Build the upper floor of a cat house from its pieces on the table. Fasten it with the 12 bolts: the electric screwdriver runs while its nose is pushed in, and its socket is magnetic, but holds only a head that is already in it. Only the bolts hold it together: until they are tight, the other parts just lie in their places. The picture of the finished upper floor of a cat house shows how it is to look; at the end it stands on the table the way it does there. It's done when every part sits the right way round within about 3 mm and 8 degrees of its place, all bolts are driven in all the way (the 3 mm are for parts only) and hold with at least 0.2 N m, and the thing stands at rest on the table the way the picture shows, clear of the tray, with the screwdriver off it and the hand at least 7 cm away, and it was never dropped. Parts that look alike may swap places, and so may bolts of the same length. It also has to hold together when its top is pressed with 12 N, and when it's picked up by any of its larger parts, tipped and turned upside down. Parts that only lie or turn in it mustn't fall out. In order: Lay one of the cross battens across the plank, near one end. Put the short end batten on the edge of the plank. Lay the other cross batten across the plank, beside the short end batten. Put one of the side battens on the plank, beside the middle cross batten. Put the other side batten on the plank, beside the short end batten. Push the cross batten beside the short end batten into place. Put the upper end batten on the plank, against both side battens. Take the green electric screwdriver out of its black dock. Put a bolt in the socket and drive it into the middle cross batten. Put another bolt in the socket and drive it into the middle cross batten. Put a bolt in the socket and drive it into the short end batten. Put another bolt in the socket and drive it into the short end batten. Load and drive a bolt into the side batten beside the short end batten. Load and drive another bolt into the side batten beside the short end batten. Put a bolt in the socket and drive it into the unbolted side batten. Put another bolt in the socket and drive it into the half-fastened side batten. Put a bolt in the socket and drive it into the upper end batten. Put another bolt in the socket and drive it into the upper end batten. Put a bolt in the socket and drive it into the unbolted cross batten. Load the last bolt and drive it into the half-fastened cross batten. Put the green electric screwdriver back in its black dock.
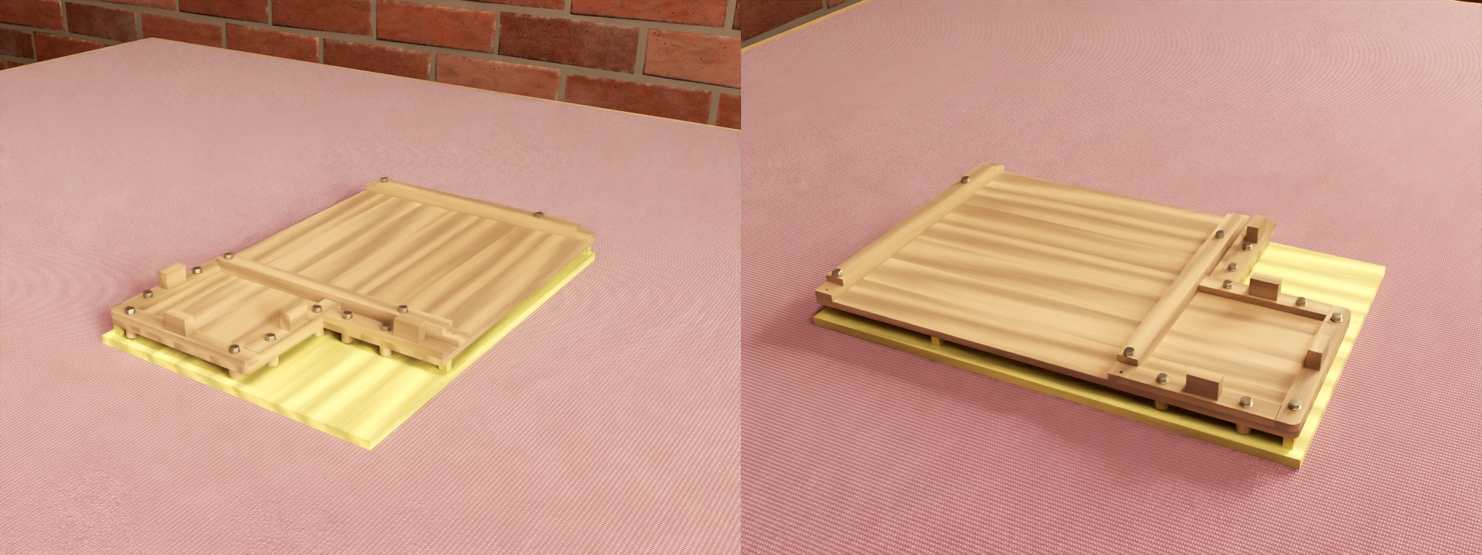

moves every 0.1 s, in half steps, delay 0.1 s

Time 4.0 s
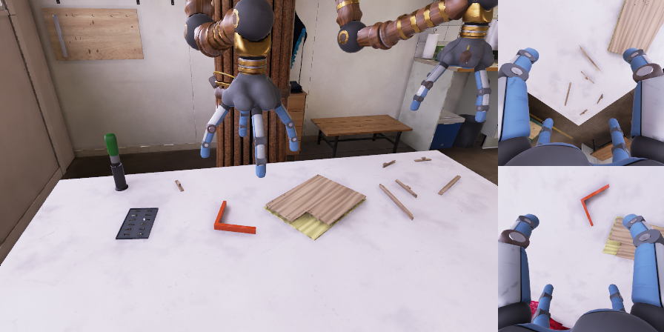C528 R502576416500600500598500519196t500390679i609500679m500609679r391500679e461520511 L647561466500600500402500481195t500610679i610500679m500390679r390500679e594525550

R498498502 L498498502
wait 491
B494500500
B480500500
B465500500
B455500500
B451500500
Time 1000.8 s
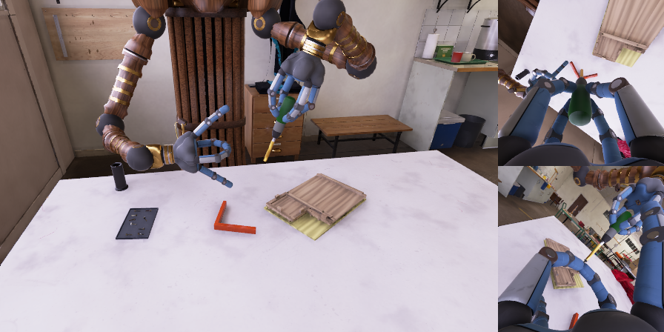C528 R486603471598496519519500402000t500493663i633500668m500507663r361500664e357612543 L527571464465594496591535522029t500526678i526501678m501477678r477500677e605546544

L402456523499500490500t504471482
L404458522499500492500t504471482
L416464523499498492500t504471482r529500482e458460450
L436472521499500494500t504471482
L457478515498500498500t504471482
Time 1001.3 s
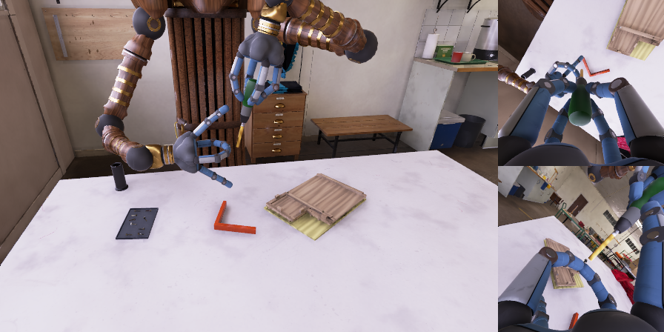C528 R486603471598496519519500402000t500493663i633500668m500507663r361500664e357612543 L499559470476597495594525523029t500526678i526501678m501477678r477500677e596529529

L477488507498500500500t504472482i457501469
L492492503500500500500t504472482
Lt504471482
Lt504471482
Lt504471482
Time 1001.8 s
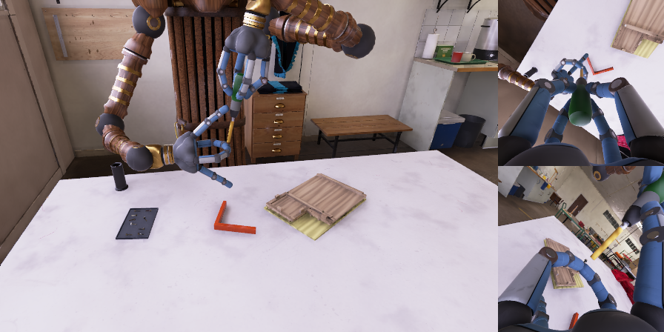C528 R486603471598496519519500402000t500493663i633500668m500507663r361500664e357612543 L493557472477597495594523523029t500526678i526501678m501477678r477501677e592526525

Rt500501499 Lt504472482
Lt504472482
Lt504471482
Lt504471482
Lt504471482
Lt504472482
Lt504472482
Lt504471482
Lt504471481
Lt504471482
Lt504472482
Lt504472482
Lt504471482
Lt504471481
Lt504471482
Lt504472482
Lt504472482
Lt504471482r529499483
Lt504471481
Lt504471481i457502469m500538473
Lt504471482r529499482
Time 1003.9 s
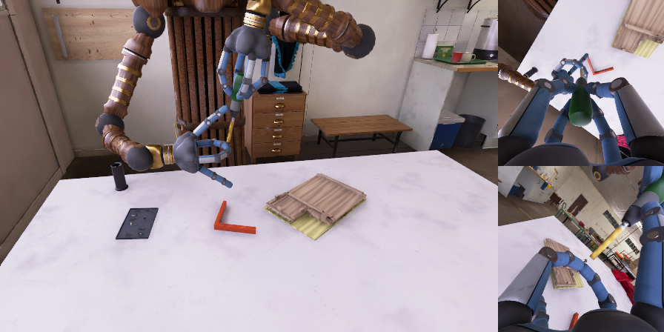C528 R486603471598496519519500402000t500493663i633500668m500507663r361500664e357612543 L493557472477597495594524523029t500526678i525501678m500477678r476501678e592526525

Lt504471482i457502470
Lt504471482
Lt504471482i458502470
Lt504471481
Lt504471481
Lt504471482
Lt504471482
Lt504471482
Lt504471482
Lt504471482
Lt504471482
Lt504471481
Lt504471481
Lt504471482
Lt504471482
Lt504471482
Lt504471482
Lt504471481
Lt504471481
Lt504471482
Lt504471482
Lt504471482
Lt504471481
Lt504471481
Lt504471481
Lt504471482
Lt504471482
Lt504471482
Lt504471481
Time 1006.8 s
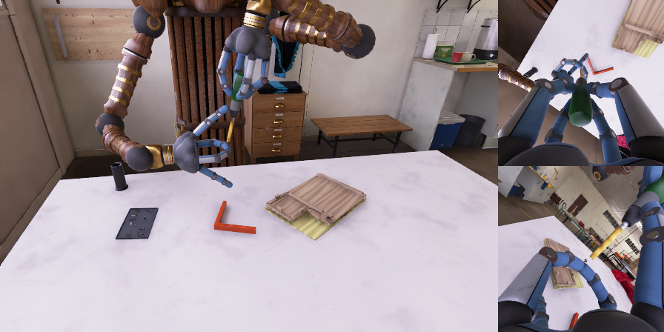C528 R486603471598496519519500402000t500493663i633500668m500507663r361500664e357612543 L493557472477597495594524523029t500526678i525501678m500477678r476501678e592526525

Lt504471481
Lt504471481
Lt504471482r529498482
Lt504471482
Lt504471481
Lt504471481
Lt504471481
Lt504471482i458502471r529499482
R498496502 Lt504471482
R496496500500500502500 Lt504471481
R496494498498500504500 Lt504471481
R496492498498500504500 Lt504471481
R496492498498500504500 Lt504471481
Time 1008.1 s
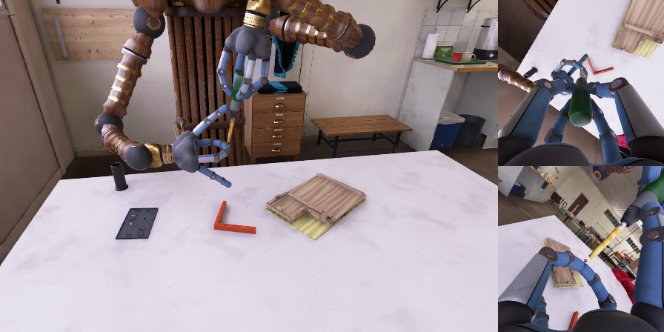C528 R485602471598498519519500402000t500493663i633500668m500507663r361500664e356611542 L493557472477597495594524523029t500526678i525501678m501476678r476500678e592526525

R498492500 Lt504471482
R500492502 Lt504471482
R500494502 Lt504471481
R500494502 Lt504471481
R500494502 Lt504471482
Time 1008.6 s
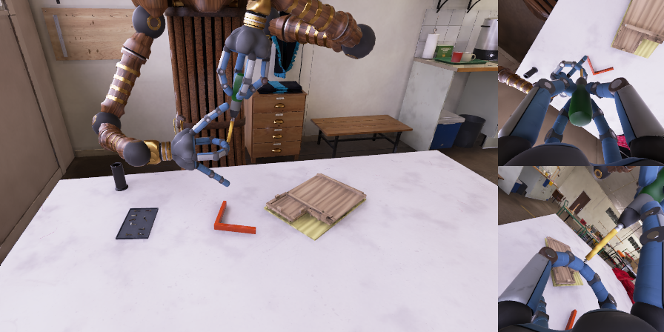C528 R485601470598500519519500402000t500493663i633500668m500507663r361500664e355610541 L493557472477597495594524523029t500526678i525501678m501476678r476500678e592526525

R500494504 L500498502502488502500t504471482
R502494504 L500498502508462503500t504471482e502494500
R502494504e499500490 L500496502512436503500t504471482
R502494502 L498494502516422502500t504471481i458502470
L498494502519416504500t504471482
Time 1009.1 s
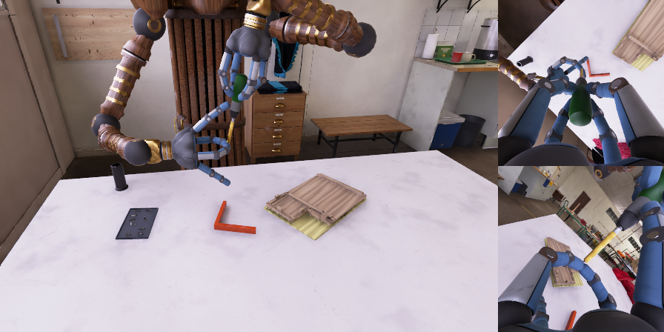C528 R485600470598500520520500402000t500493663i633500668m500508663r361500664e354611540 L493557471477597494584523550029t500526678i525501678m501476678r476500678e593524526

R500500504 L500500502519414506500t504471481
L502498502519412504500t504471482
R500496502 L500498504519412504500t504471482e500486500
Re501498494 L498496504517414504500t504471482
R500496504 L500496502515428504500t504471482e500488498
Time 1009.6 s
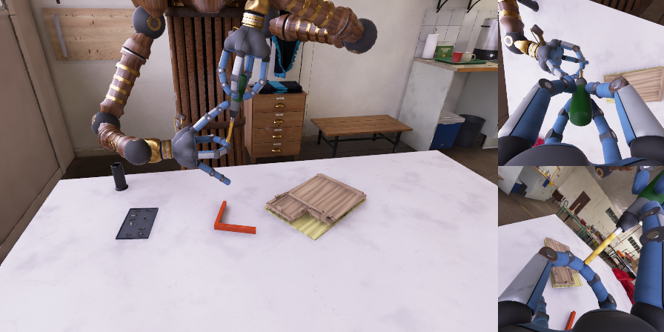C528 R485599470598500519519500402000t500493663i633500668m500508663r361500664e354609540 L493557471479598493517511598029t500526678i525501678m501477678r476500678e593521525

Re499504494 L500498502512448503500t504471481
L500494500500496500500t504471482
L498496502488552499500t504471482i458502471
L498500504484580498500t504471482
L500496502481588496500t504471482i458502470
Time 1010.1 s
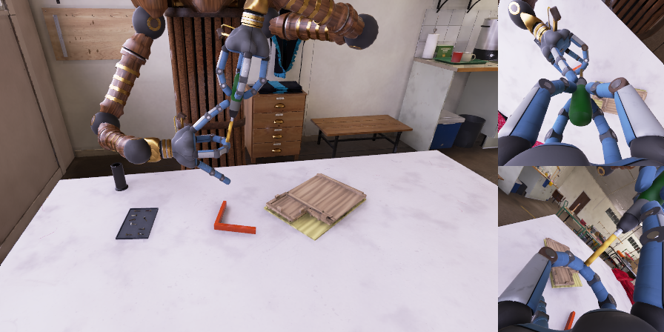C528 R485599470598500519519499402000t500493663i633500668m500508663r361500664e354610540 L493556471480598493489505599029t500526678i525501678m501476678r476500678e593519526

R500496502 L498496502481588496500t504471482e496514496
L498498502481588496500t504471482
L498498502479588496500t504471482
R498498504 L498498502479586496500t504471482e496510496
R498498504e502496496 L498498502481586494500t504471482
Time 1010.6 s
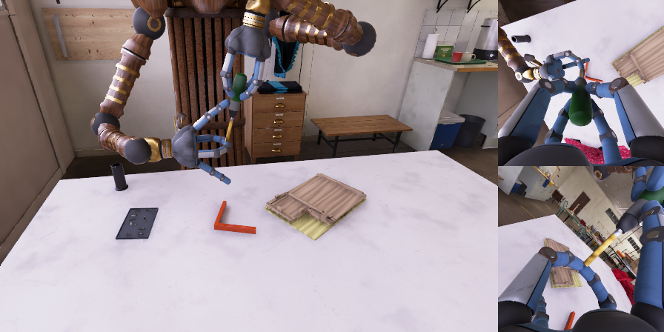C528 R485598470598499519519499402000t500493663i633499667m500508663r361500664e354610540 L492557471477597494573522565029t500526678i525501678m501477678r476501678e592525525

L498496504481584496500t504471482
L498496504492536499500t504471482m501537474
R500500502 L500500504506468501500t504471482
L500496502506468501500t504471482
R498496502 L500496502498508498500t504471482i458501471
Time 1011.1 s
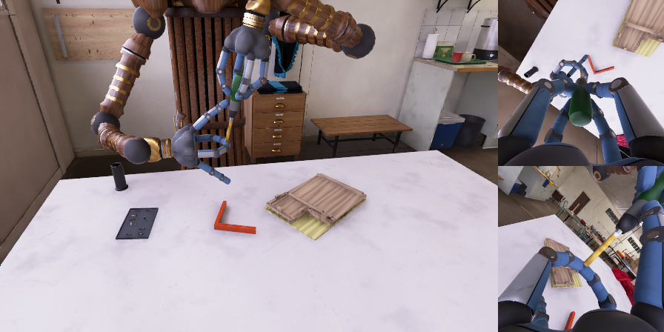C528 R485598471598499519519499402000t500493663i633500667m500508663r361500664e354610540 L492557471476597495594524523029t500526678i525501678m501477678r476500678e592526525

L500496502496522498500t504471482
Lt504471481
Lt504471481
R500498502 L500496504500500498500t504471482
Lt504471482m500537474
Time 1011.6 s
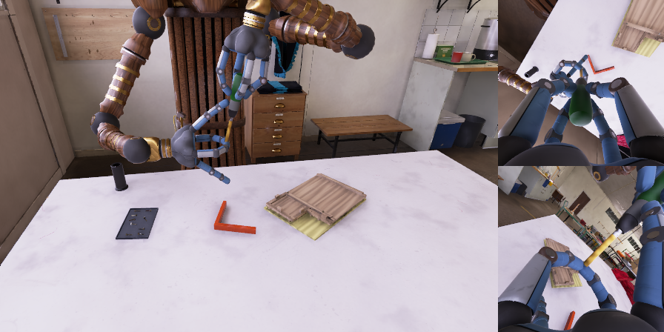C528 R485598470598500519519499402000t500493663i633500667m500508663r361500664e354610540 L492556471476597495594524523029t500526678i525501678m501477678r476500678e591526525

Lt504471482
R498502502 L500498502t504471481
R498506502 Lt504471482
R498508500 Lt504471482
R498508500 Lt504471482
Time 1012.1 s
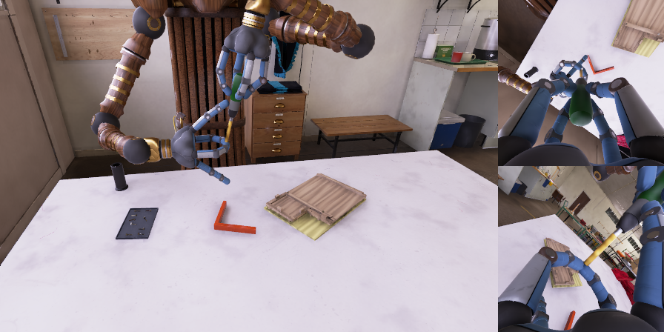C528 R485599470598500519519499402000t500493663i633500667m500508663r361500664e354610540 L492556471477597495594524523029t500526678i525501678m501477678r476500678e591526524

R498506502 Lt504471482
Lt504471482r530500482
Rm501497498 Lt504471482
Lt504471482
Lt504471482
Lt504471482
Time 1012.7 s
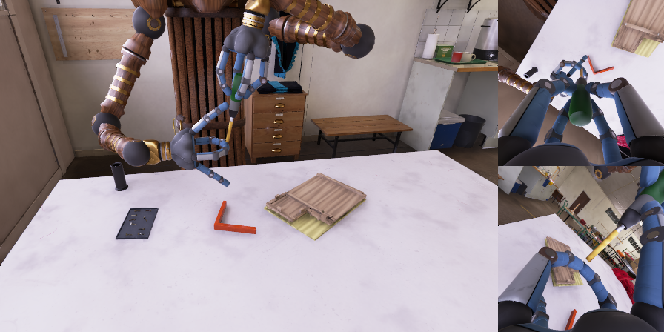C528 R484600470598500519519499402000t500493663i633500668m500508663r361500664e354610541 L492556471477597495595523523029t500526678i525501678m501477678r476501678e591526524

Lt504471482
Lt504471482
Lt504471482
Lt504471482
Lt504471482
Lt504471482
Lt504471482
Lt504471482
Lt504471482
Lt504471482
Lt504471482
Lt504471482
Lt504471482
Lt504471482
Lt504471482
Lt504471482
Lt504471481
Lt504471481
Lt504471482
Lt504471482
Lt504471482i458500471
Lt504471481
Lt504471481i458501470
Lt504471481i457501470
Lt504471481
Lt504471481i458501470r530500481
Lt504471482i458501471
Lt504471482
Lt504471481i458501470
Lt504471481
Lt504471481
Rm500497498 Lt504471481
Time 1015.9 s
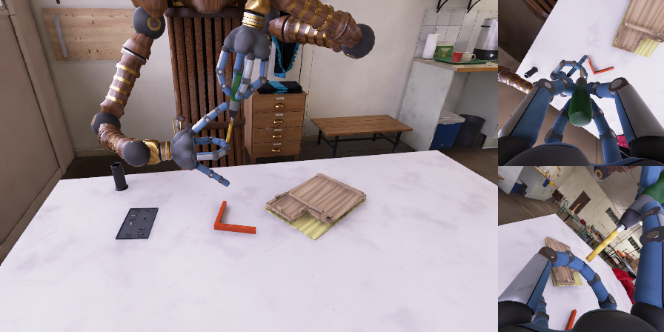C528 R484600470598500519519499402000t500493663i633500668m500508663r361500664e354610541 L492556471477597495595523523029t500526678i525501678m501476678r476501678e591526524

Lt504471481
Lt504471481
Lt504471481
R500500504 Lt504471481
R501500506500500498500 Lt504471481
R503500506502500496500 Lt504471481
R503502506 Lt504471481
R503502506502500498500 Lt504471481
R503502506 Lt504471481
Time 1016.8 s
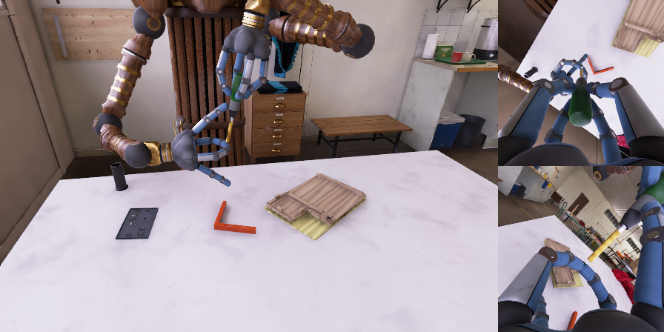C528 R485601471598498519519500402000t500493663i633500668m500508663r361500664e355612542 L492556471477597495595523523029t500526678i525501678m501476678r476501678e591526524

R501500506500500498500 Lt504471481
Lt504471481
Lt504471481r530499481
Lt504471481
Lt504471481
Lt504471482i458501471
Lt504471482
Lt504471481
Lt504471481
Lt504471481
Lt504471481
Lt504471481
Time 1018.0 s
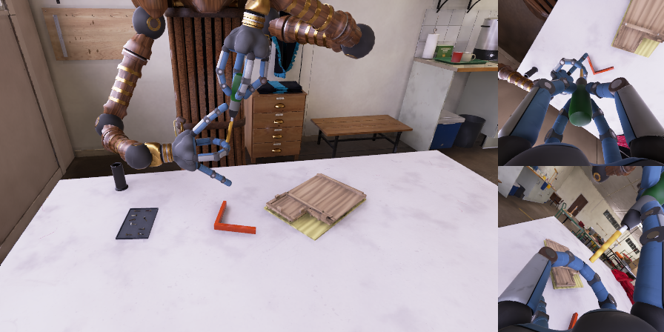C528 R485601471598496519519500402000t500493663i633500668m500508663r361500664e356612543 L492556471477597495595523523029t500526678i525501678m501476678r476500678e591526524

Lt504471481
Lt504471481
Lt504471481
Lt504471481
Lt504471481
Lt504471481
Lt504471482
Lt504471482
Lt504471481
Lt504471481
Lt504471481
Lt504471482
Lt504471482
Lt504471481
Lt504471481
Lt504471481
Lt504471482
Lt504471482
Lt504471481
Lt504471481
Lt504471481
Lt504471482
Lt504471482
Lt504471482
Lt504471481
Lt504471481
Lt504471482m501537474
Lt504471482
Lt504471482
Lt504471482
Lt504471482
Lt504471482
Lt504471482
Rm499497498 Lt504471482r530500481
Lt504471482
Lt504471482
Lt504471482
Lt504471482
Lt504471482
Lt504471482
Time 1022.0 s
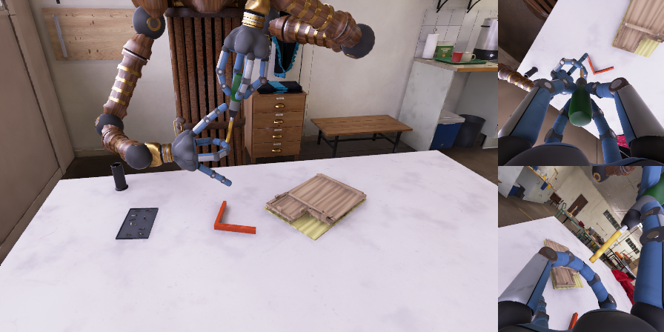C528 R485601471598496519519500402000t500493663i633500668m500508663r361500664e356612543 L492556471477597495595523523029t500526678i525501678m501476678r476500678e591526524

Lt504471482
Lt504471482
Lt504471482
Lt504471482
Lt504471482
Lt504471482
Rm500498498 Lt504471482
Lt504471482
Lt504471482
Lt504471482
R500498500 Lt504471482
R498496498498500502500 Lt504471482
R494492499 Lt504471482
R492490497498500504500 Lt504471482
R494492497 Lt504471482
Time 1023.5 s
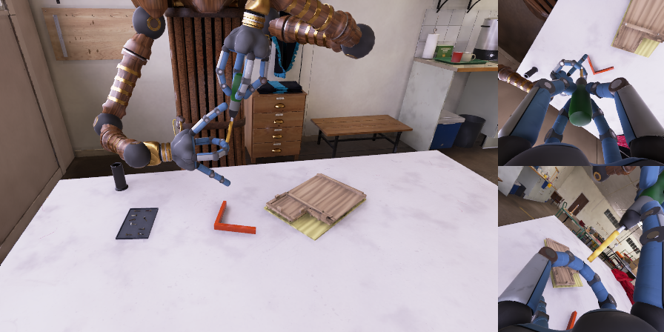C528 R484601471598497519519500402000t500493663i633500668m500508663r361500664e355612542 L492556471477597495595523523029t500526678i525501678m501476678r476500678e591526524

R498492500 Lt504471482
R500492502 Lt504471482
R502494502 Lt504471482
R500494502 Lt504471482
R500496504 Lt504471482
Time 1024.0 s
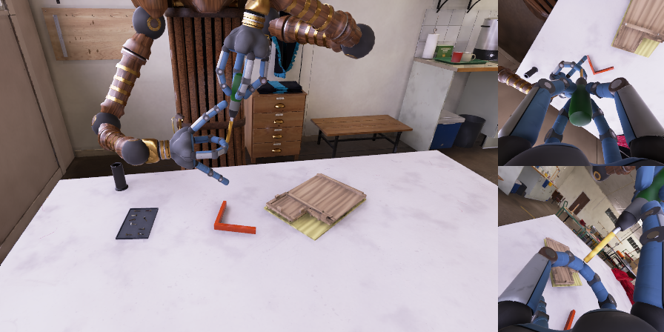C528 R484599470598499519519499402000t500493663i633500668m500508663r361500664e354610541 L492556471477597495595523523029t500526678i525501678m501476678r476500678e591526524

L500496504500492502500t504471482
R502498504 L500496504506466501500t504471482e502494502
L500496502512440503500t504471482
L500496502517424504500t504471482e502490500
R500498502e495500488 L500498504517416504500t504471482
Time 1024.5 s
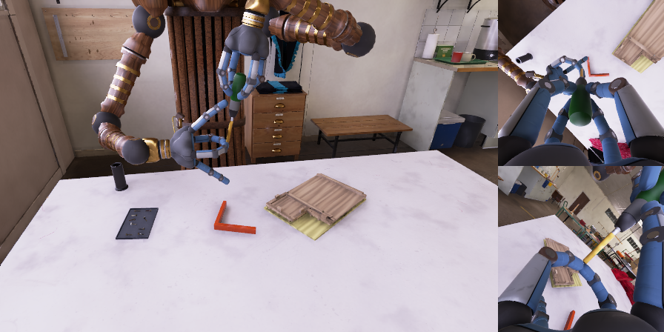C528 R484599470598499519519499402000t500493663i633500668m500508663r361500664e355610541 L492556471477597494581522554029t500526678i525501678m501476678r476500678e592524525

R502496502 L500496502517414504500t504471482
Rm501497498 L502496502519414506500t504472482
L502498504519414506500t504472482e500490500
L500496502517412504500t504471482i457501470
L498496502515422504500t504471482
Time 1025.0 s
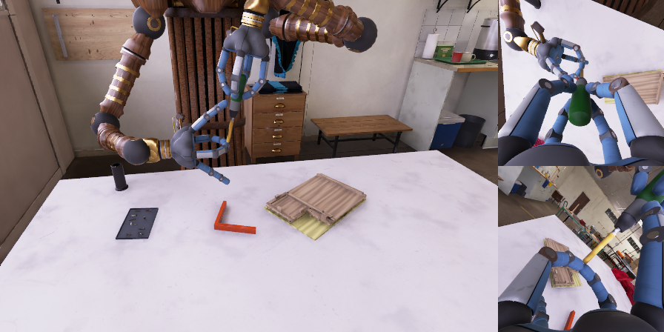C528 R484598470598499519519500402000t500493663i633500668m500508663r361500664e354610540 L492556471480598493512510599029t500526678i525501678m501476678r476500678e592521525

L498496502513442505500t504471482
L500496502502484502500t504472482e500496500
R500496502 L500496504490542499500t504471482
L500496504484578498500t504471482
L500496504481588496500t504471482e500514500
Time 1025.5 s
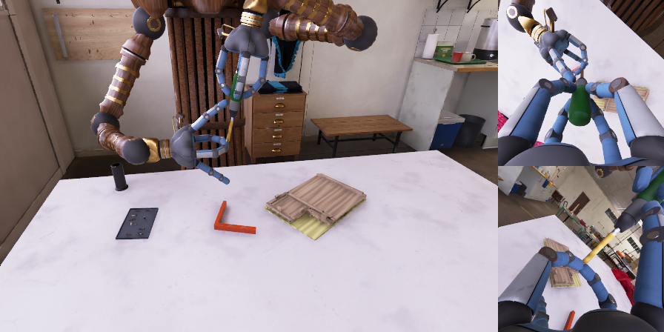C528 R484598470598499519519499402000t500493663i633500668m501508663r361500664e354610540 L492556471479598493502508600029t500525678i526501678m501476678r476500678e592520525

L500498504479588496500t504471482
L498496504479586496500t504471482i458500470e498514500
Re504494496 L498496502481586496500t504471482
R498498502 L500498502481586496500t504471482i457500470e496510496
Rm499497498 L500500500481586496500t504472482
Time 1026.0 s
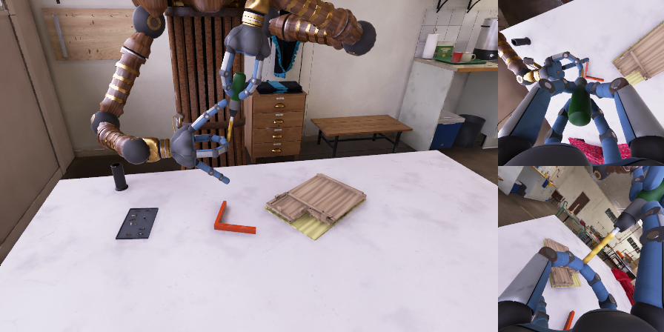C528 R484598470598499519519499402000t500493663i633500668m501508663r361500664e354609540 L492556471477597494576522561029t500525678i525501678m501476678r476500678e592523525

L500494500481586496500t504471482i458501470
Lt504471482i458501471
L500498504502480502500t504471482e502494502
L500498504506464501500t504471482
R502496504m501497498 L500496504500500500500t504471482
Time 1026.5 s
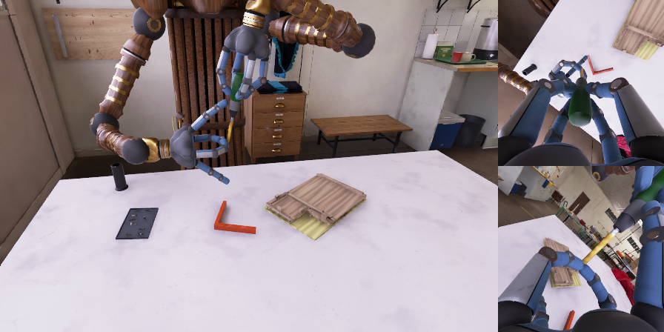C528 R484598470598499519519500402000t500493663i633500668m500508663r361500664e353610540 L492556471477597494592524531029t500525678i525501678m501476678r476500678e592525525

L500496502496522498500t504471482
R500498502 L500498502496514500500t504472482
L500498502498504500500t504472482i458500471
Lt504472482
Lt504471482
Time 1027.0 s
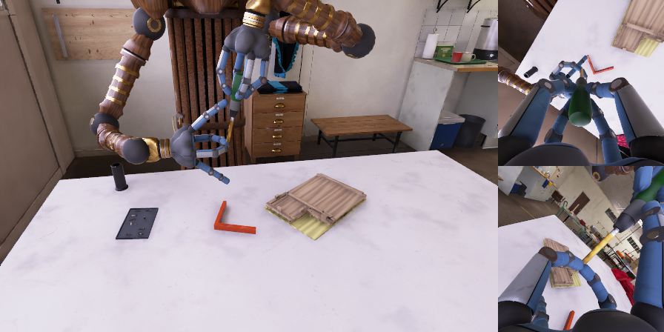C528 R484598470598499519519500402000t500493663i633500668m500508663r361500664e353610539 L492556471477597495594524523029t500525678i525501678m501476678r476500678e592525525

Lt504471482
R500500502 Lt504472482
R498504502 Lt504472482
R498508502 Lt504472482i458500470
R498510502 Lt504471482
R498508502 Lt504471482
Rm499497498 Lt504472482
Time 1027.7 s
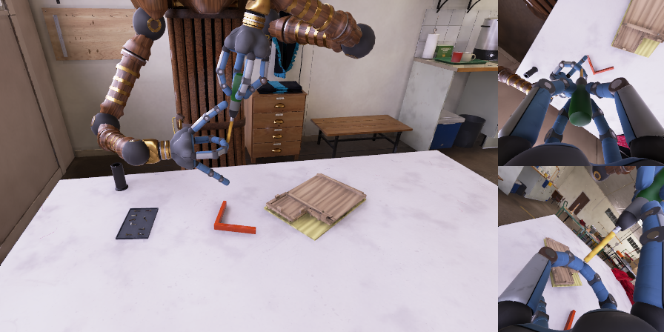C528 R484600470598499519519499402000t500493663i633500668m501508663r361500664e354611540 L492556471477597495594524523029t500525678i525501678m501476678r476500678e591526525

Lt504472482
Lt504472482
Lt504471482
Lt504471482
Lt504472482
Lt504472482
Lt504472482
Lt504472482
Lt504472482
Lt504472482
Lt504472482
Lt504472482
Lt504472482
Lt504472482
Lt504472482
Lt504472482
Lt504472482
Lt504472482
Lt504472482
Lt504472482m500537474
Lt504472482
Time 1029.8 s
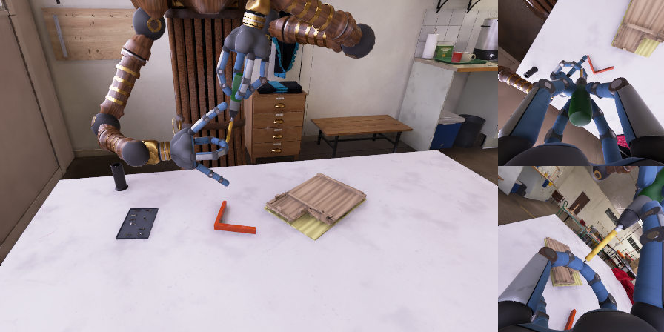C528 R484600470598499519519499402000t500493663i633500668m501508663r361500664e354611540 L492556471477597495594524523029t500526678i525501678m501476678r476500678e592526525

Lt504472482
Lt504472482i457501470
Rm499497498 Lt504472482
Lt504472482
Lt504472482i458501471
Lt504472482
Lt504472482
Lt504472482i458501470
Lt504472482
Lt504472482
Lt504472482
Lt504472482
Lt504472482
Lt504472482
Lt504472482
Lt504472482
Lt504472482
Lt504472482
Lt504472482
Lt504472482
Lt504472482
Lt504472482
Lt504472482
Lt504472482
Lt504472482
Lt504472482
Lt504472482
Lt504472482
Lt504472482
Lt504472482
Lt504472482r530499481
Lt504472482
Lt504472482
Lt504472482
Lt504472482
Lt504472482
Lt504472482
Lt504472482
Lt504472482
Lt504472482
Lt504472482
Lt504472482m501537474
Lt504472482
Lt504472482i458501471
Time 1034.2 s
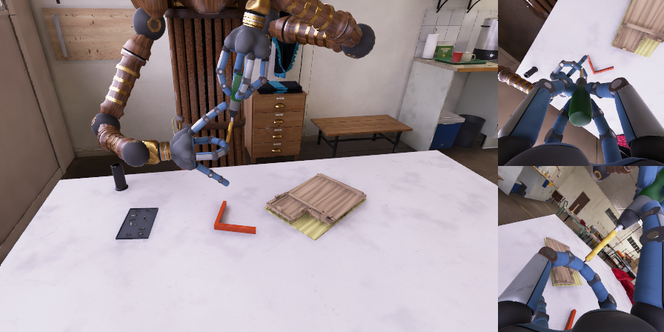C528 R484600470598499519519499402000t500493663i633500668m500508663r361500664e354611540 L492556471477597495594524523029t500526678i525501678m501476678r476500678e592526525

Lt504472482
Lt504472482
Lt504472482
Lt504472482i458500471
Lt504472482
Lt504472482
Lt504472483
Lt504472483
Lt504472482
Lt504472482
Lt504472482
Lt504472483
Lt504472483
Lt504472483
Lt504472482
Lt504472482
Lt504472483
Lt504472483
Lt504472483
Lt504472482
Lt504472482
Lt504472483r530500481
Lt504472483
Lt504472483
Lt504472482
Lt504472482
Lt504472482
Lt504472483
Lt504472483
Lt504472483
Lt504472482
Lt504472482
Lt504472482
Lt504472483
Lt504472483
Lt504472482
Rt500501499m500499499 Lt504472482
Rt500501500m500499500 Lt504472482
Rt500499500m500501500 Lt504472483
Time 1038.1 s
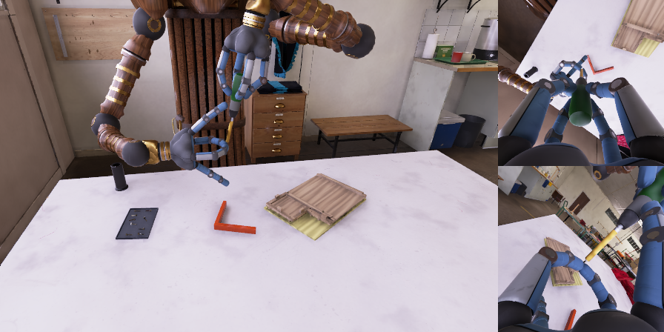C528 R484600470598499519519499402000t500493663i633500668m500508663r361500664e354611540 L492556471477597495594524523029t500526678i525501678m501476678r476500678e592526525

Rt500498500m500502500 Lt504472482i458500470
Rt500497500m500503500 Lt504472482
Rt500497500m500503500 Lt504472483
Lt504472483
Lt504472482
